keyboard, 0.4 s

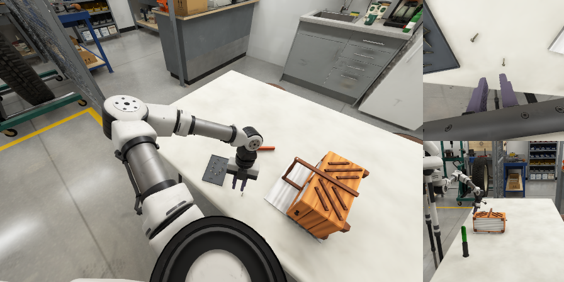R 107 604 283, -9 95 -30, 96 0 -27, 22. Base. Head 5 49. Camera 663, 0 76 65, 100 0 0

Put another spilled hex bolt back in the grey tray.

> d14 f10 s13 e11
